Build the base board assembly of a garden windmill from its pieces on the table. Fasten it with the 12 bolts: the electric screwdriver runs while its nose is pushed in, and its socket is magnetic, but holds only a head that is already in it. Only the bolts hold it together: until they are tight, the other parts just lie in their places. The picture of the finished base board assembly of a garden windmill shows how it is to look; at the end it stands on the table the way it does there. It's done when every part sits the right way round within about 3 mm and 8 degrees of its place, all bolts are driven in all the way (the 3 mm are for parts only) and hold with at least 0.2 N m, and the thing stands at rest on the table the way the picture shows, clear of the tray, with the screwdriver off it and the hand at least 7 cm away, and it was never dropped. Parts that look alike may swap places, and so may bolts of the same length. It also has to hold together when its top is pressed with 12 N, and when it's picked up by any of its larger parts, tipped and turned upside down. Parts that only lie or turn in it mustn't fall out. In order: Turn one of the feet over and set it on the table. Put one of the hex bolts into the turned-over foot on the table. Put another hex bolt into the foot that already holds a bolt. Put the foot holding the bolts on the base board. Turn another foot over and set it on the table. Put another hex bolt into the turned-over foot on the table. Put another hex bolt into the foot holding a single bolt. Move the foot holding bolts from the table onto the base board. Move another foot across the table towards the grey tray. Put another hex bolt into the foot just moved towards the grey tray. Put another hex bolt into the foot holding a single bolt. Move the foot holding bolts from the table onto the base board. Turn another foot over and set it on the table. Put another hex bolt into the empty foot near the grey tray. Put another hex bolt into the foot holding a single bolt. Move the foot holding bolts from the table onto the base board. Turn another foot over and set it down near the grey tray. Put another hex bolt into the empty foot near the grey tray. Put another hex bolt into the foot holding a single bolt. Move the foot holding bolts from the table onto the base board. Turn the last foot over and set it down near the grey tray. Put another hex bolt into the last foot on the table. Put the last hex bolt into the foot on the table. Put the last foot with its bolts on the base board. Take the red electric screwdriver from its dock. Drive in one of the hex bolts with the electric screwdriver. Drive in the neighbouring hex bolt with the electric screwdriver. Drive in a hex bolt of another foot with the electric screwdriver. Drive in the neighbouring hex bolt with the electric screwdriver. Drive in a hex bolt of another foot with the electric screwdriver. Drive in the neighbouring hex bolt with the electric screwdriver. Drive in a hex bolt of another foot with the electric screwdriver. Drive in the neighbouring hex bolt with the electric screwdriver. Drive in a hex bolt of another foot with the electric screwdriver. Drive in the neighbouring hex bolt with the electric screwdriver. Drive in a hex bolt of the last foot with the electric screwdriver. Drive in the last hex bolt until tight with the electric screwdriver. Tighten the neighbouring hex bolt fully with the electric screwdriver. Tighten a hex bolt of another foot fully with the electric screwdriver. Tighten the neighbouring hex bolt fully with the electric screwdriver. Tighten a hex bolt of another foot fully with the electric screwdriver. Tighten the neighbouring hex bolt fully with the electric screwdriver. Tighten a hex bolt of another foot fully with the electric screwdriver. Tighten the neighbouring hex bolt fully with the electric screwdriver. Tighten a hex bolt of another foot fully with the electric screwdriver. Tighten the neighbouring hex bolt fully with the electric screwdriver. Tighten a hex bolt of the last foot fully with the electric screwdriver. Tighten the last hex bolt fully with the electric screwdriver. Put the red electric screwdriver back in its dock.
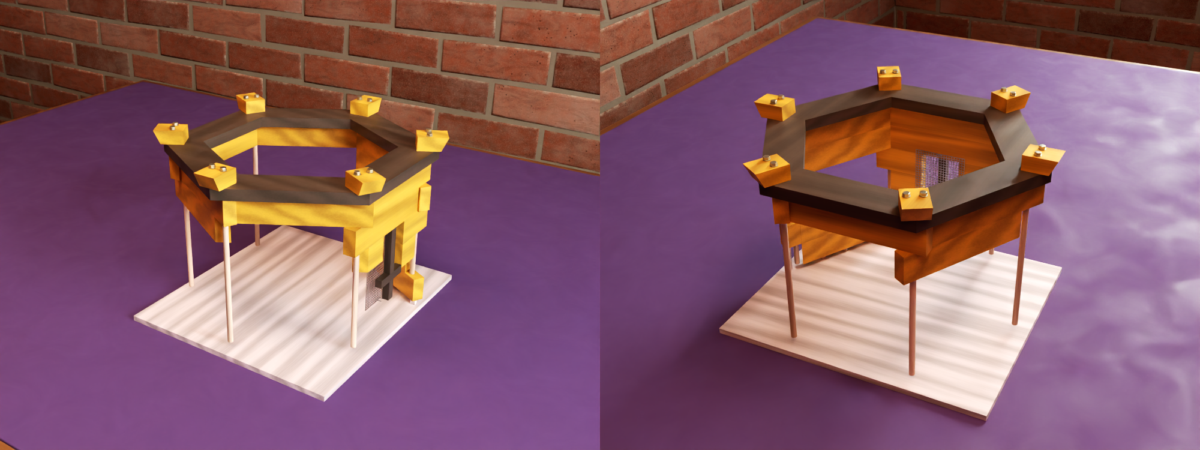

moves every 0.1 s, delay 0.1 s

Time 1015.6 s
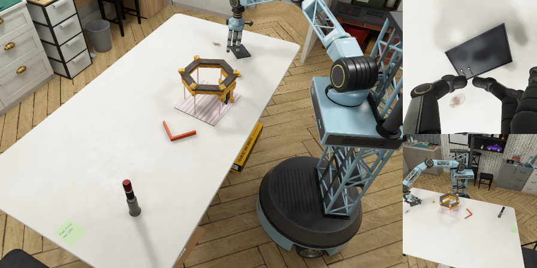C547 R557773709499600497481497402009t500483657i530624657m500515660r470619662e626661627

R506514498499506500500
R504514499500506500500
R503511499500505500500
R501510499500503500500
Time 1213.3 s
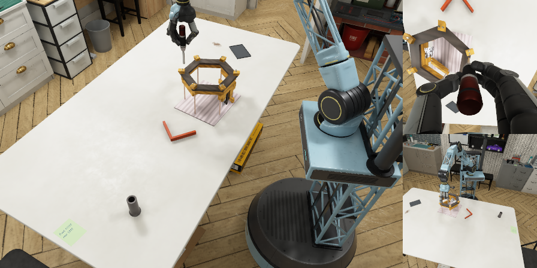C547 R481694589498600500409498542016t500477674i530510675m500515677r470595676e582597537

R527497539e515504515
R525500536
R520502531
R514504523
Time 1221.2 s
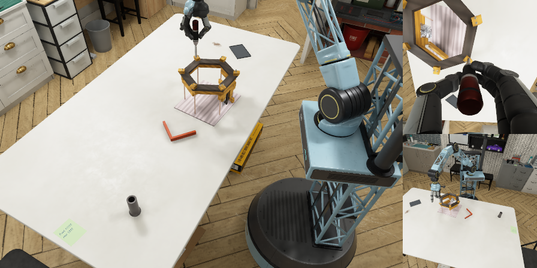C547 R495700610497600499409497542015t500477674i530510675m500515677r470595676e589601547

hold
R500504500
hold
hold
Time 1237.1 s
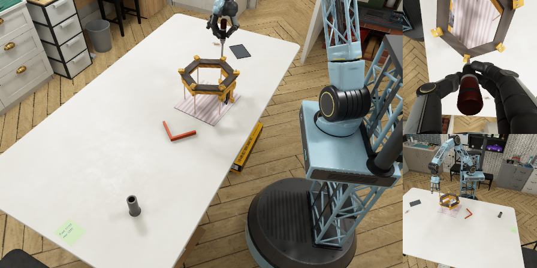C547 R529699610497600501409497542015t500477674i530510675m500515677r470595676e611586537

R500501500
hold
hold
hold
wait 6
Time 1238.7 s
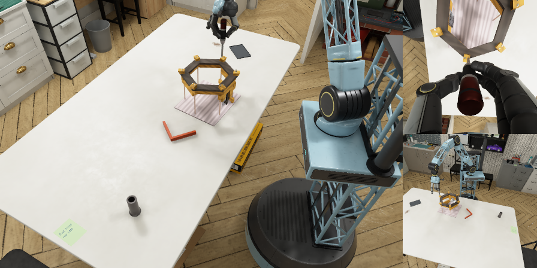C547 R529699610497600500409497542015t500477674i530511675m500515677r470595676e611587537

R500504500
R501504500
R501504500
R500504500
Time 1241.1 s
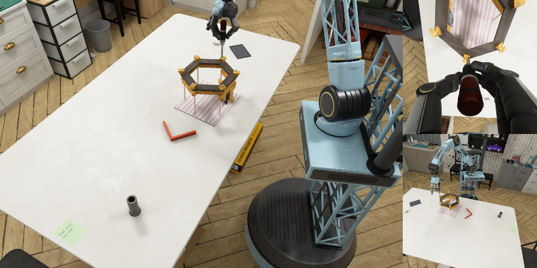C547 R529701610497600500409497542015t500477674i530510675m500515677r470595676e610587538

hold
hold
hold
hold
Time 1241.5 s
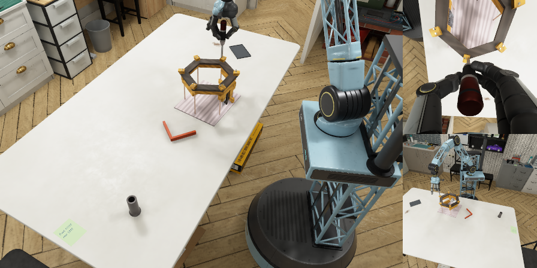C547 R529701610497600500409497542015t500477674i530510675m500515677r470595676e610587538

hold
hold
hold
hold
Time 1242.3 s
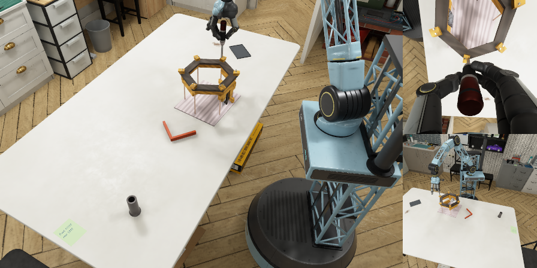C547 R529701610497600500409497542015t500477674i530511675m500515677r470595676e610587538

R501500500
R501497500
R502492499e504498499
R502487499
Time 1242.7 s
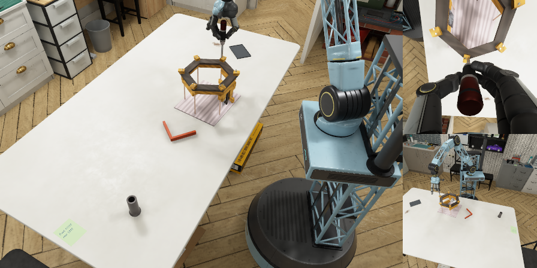C547 R529700610497600500409497542015t500477674i530511675m500515677r470595676e610587537

R505486497
R508492494
R507498494501500500500
hold
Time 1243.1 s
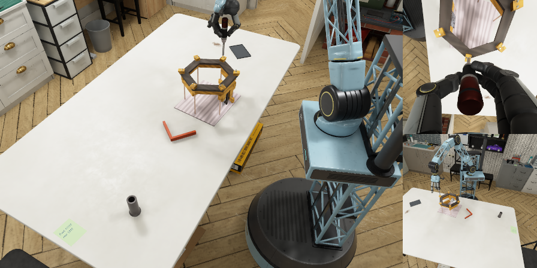C547 R532696608497600501409497542015t500477674i530511675m500515677r470595676e613584534

R501499499500500500500
hold
hold
R500499500
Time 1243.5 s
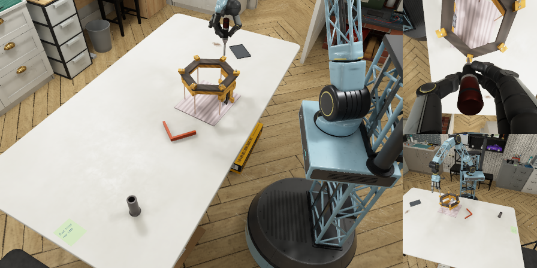C547 R532696608497600501409497542015t500477674i530511675m500515677r470595676e613584534

hold
hold
hold
hold
hold
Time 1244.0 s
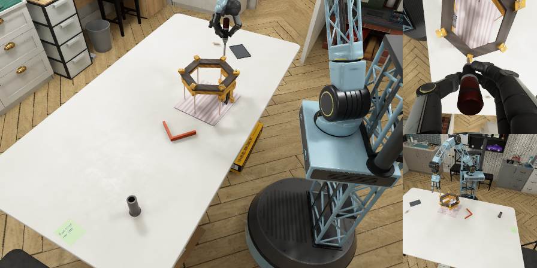C547 R532696608497600501409497542015t500477674i530511675m500515677r470595676e613584534

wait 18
R499501499
R499503499499500501500
R500503499
R501502500
R500501499
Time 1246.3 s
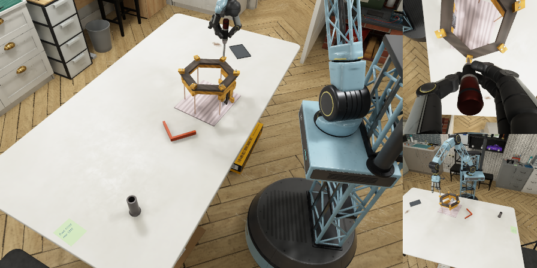C547 R532698608496600501409496542015t500477674i530511675m500515677r470595676e613584535

R500501499
R500501500
R500502500
R500502500
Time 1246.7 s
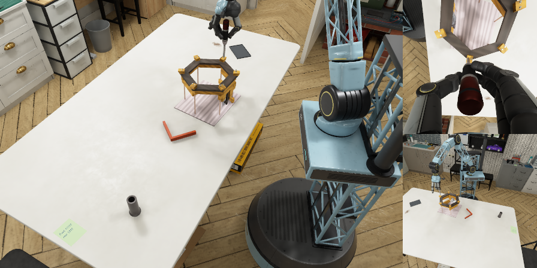C547 R532699608496600501409496542015t500477674i530511675m500515677r470595676e613585535

R501503499t500519493
R501504499
R500504500
R500504501
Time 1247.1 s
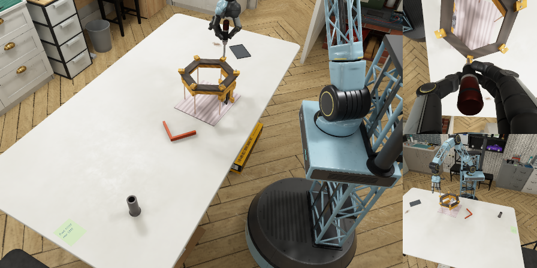C547 R532699607496600500409496542015t500477674i530511675m500515677r470595676e613585535

hold
R500504500
hold
R500505500
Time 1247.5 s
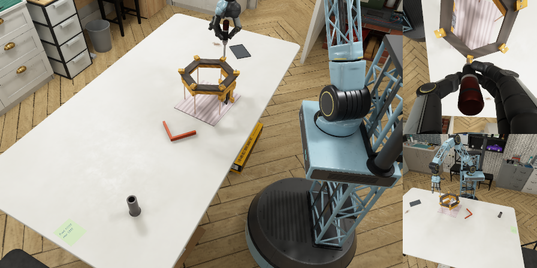C547 R532699608496600500409496542015t500477674i530511675m500515677r470595676e613585535

hold
hold
R499504499
hold
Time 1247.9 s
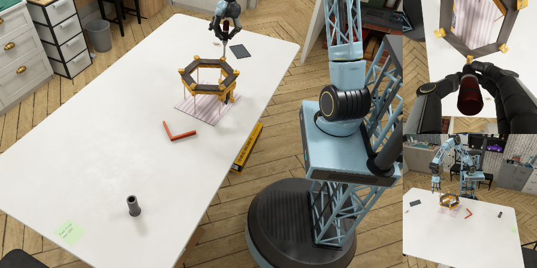C547 R532700608496600500409496542015t500477674i530511675m500515677r470595676e613585536

hold
R500503500
hold
hold
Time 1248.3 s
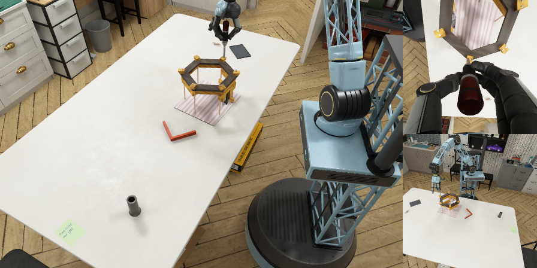C547 R532700608496600500409496542015t500477674i530511675m500515677r470595676e613585536

hold
R500503500
hold
hold
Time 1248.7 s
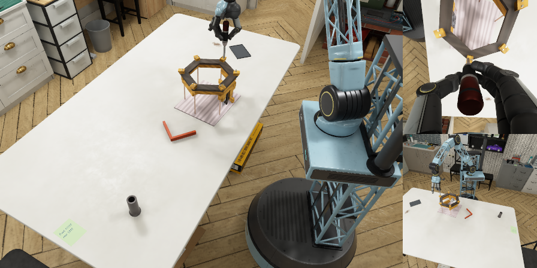C547 R532700608496600500409496542015t500477674i530511675m500515677r470595676e613585536

R500503499
hold
R500503500
hold
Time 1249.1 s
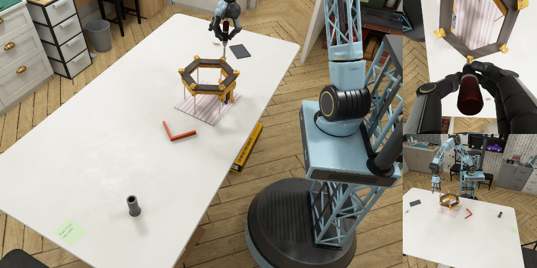C547 R532701607496600500409496542015t500477674i530511675m500515677r470595676e613585536

R499504500
hold
hold
R500503500
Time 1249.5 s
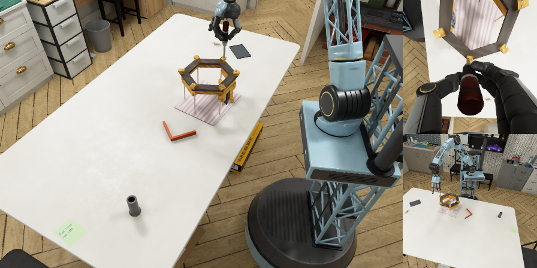C547 R532701608496600500409496542015t500477674i530511675m500515677r470595676e613585536

hold
hold
hold
hold
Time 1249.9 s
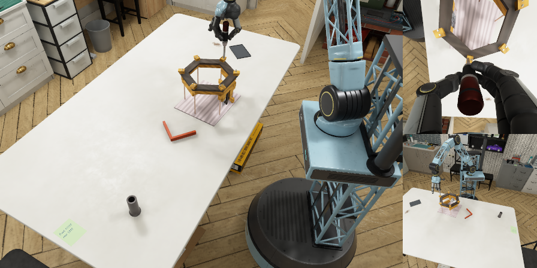C547 R532701608496600500409496542015t500477674i530511675m500515677r470595676e613585536

hold
hold
hold
hold
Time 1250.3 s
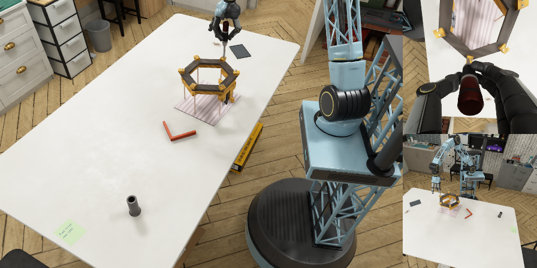C547 R532701608496600500409496542015t500477674i530511675m500515677r470595676e613585536

hold
hold
hold
hold
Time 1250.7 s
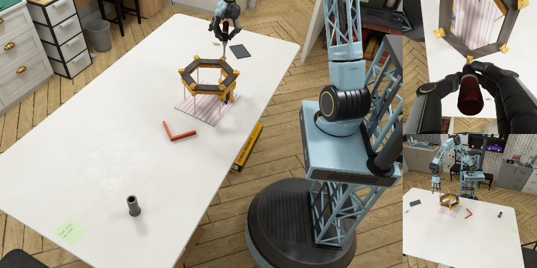C547 R532701608496600500409496542015t500477674i530511675m500515677r470595676e613585536

hold
hold
hold
hold
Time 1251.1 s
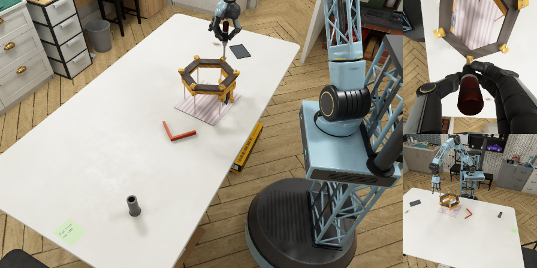C547 R532701608496600500409496542015t500477674i530511675m500515677r470595676e613585536

hold
hold
hold
hold
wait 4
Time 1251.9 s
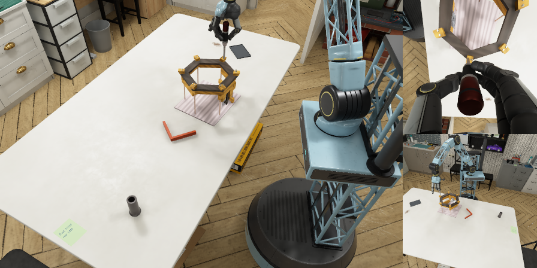C547 R532701608496600500409496542015t500477674i530511675m500515677r470595676e613585536

hold
hold
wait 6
R500500500
R500494500
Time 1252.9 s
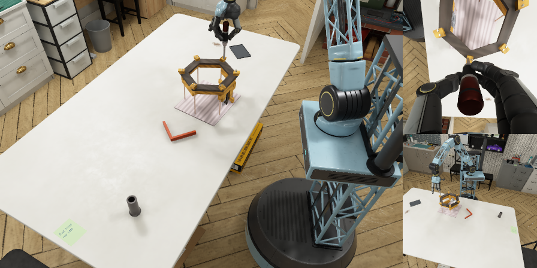C547 R532701608496600500409496542015t500477674i530511675m500515677r470595676e613585536

R501488497
R503480490
R509479480
R516485469
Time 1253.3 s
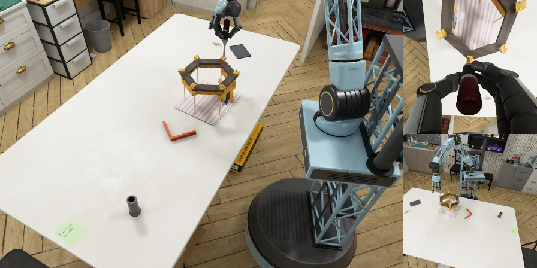C547 R532697606496600500409496542015t500476674i530511675m500515677r470595676e614583533

R520492461e515480466
R520497458
R519501461
R516504467
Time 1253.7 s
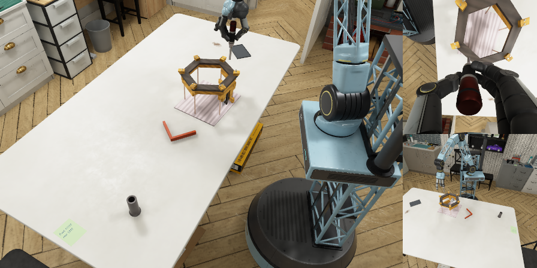C547 R541693589496600501409496542015t500476674i530511675m500515677r470595676e620573515

R512506475
R508507485
R505507493
hold
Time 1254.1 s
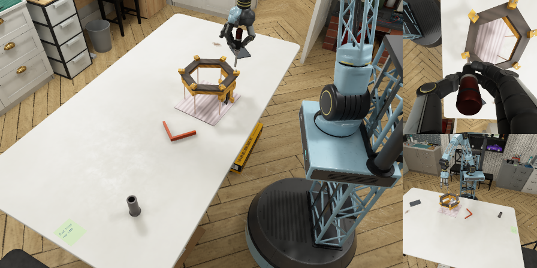C547 R545696580496600501409496542015t500476674i530511675m500515677r470595676e621571509

R501500499
hold
hold
hold
hold
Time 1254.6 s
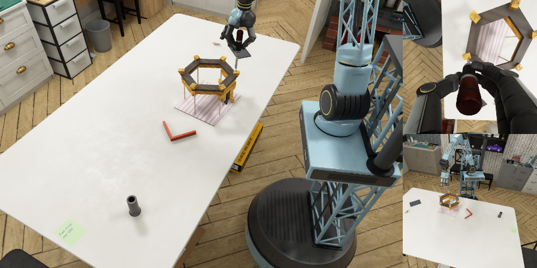C547 R545697580496600501409496542015t500476674i530511675m500515677r470595676e621571509

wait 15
Rt500520492
hold
hold
hold
hold
hold
R500500500
R500501501500500499500
R500502501
R500502500500500499500
R500502499
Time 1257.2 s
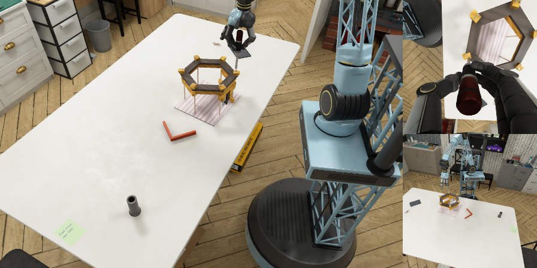C547 R545697580497600501409497542015t500477674i530511675m500515677r470595676e620571510

hold
R500501500
hold
R500500500
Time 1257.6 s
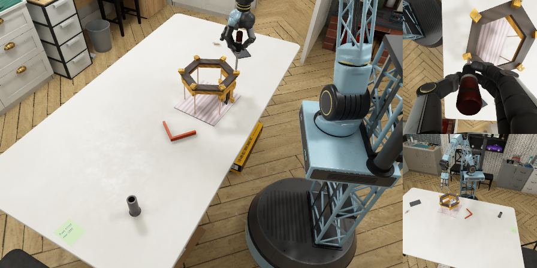C547 R545698580498600501409498542015t500477674i530511675m500515677r470595676e620571511

R500500500
hold
R500500500
R500500499
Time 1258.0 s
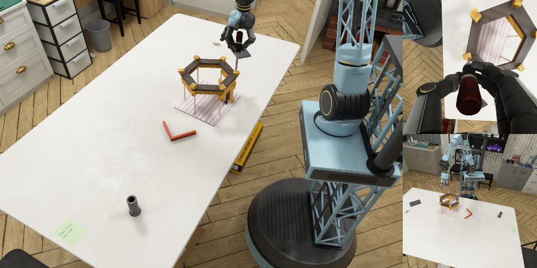C547 R545699580498600501409498542015t500477674i530511675m500515677r470595676e620572511

R500501500
hold
hold
hold
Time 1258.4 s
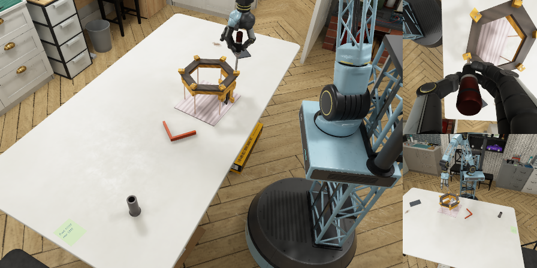C547 R545699580498600501409498542015t500477674i530511675m500515677r470595676e620572511

hold
hold
hold
hold
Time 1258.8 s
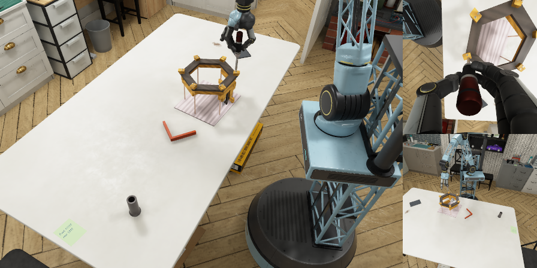C547 R545699580498600501409498542015t500477674i530511675m500515677r470595676e620572511

hold
hold
hold
hold
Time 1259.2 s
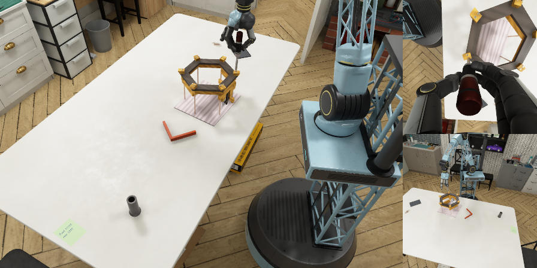C547 R545699580498600501409498542015t500477674i530511675m500515677r470595676e620572511

hold
R500501499
R500502499
R500503500
R501504500
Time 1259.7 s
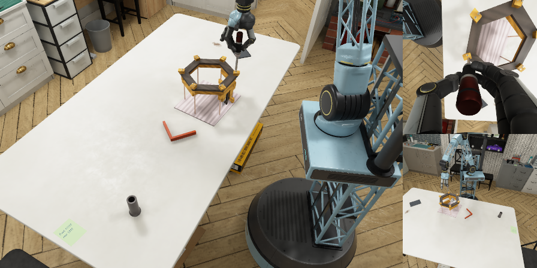C547 R545699580498600501409498542015t500477674i530511675m500515677r470595676e620572511

R500504500
hold
R500503500
R500503500
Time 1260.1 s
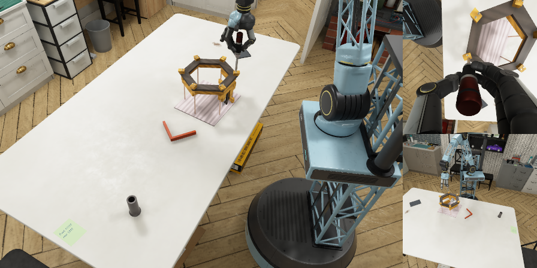C547 R545700580498600500409498542015t500477674i530510675m500515677r470595676e620572511

R500503500
R500503500
R500503500
hold
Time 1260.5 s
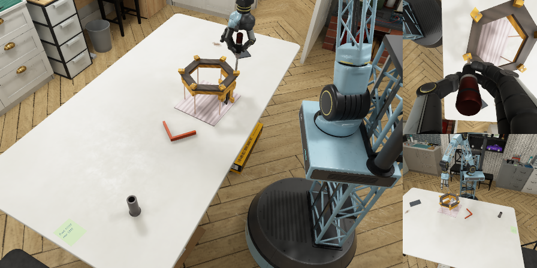C547 R545700580498600500409498542015t500477674i530510675m500515677r470595676e620572512

R499503500
hold
hold
hold
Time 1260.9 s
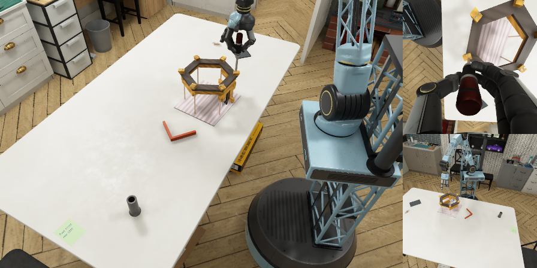C547 R545700580498600500409498542015t500477674i530510675m500515677r470595676e620572512

hold
R500503500
hold
hold
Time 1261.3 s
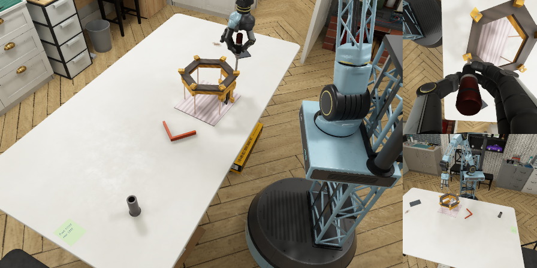C547 R545701580498600500409498542015t500477674i530510675m500515677r470595676e620572512

hold
hold
R500503500
hold
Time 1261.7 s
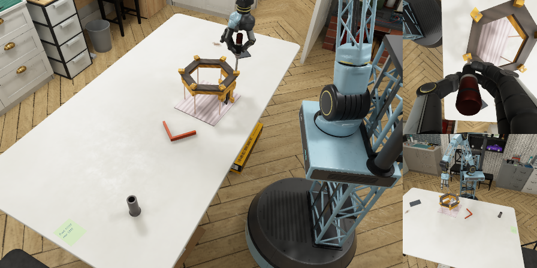C547 R545701580498600500409498542015t500477674i530510675m500515677r470595676e620572512

hold
Rm500481492
hold
R500503501
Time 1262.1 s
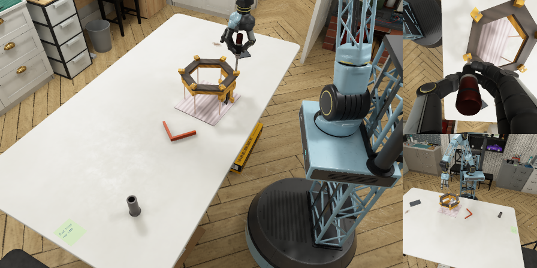C547 R545701580498600500409498542015t500477674i530510675m500515677r470595676e620572512

hold
hold
hold
hold
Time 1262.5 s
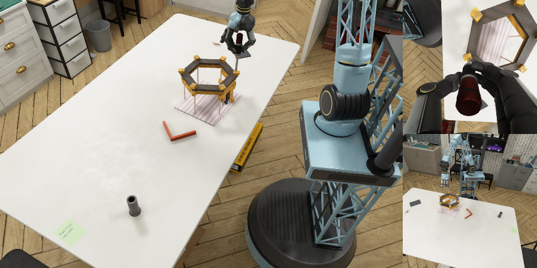C547 R545701580498600500409498542015t500477674i530510675m500515677r470595676e620572512

hold
hold
hold
hold
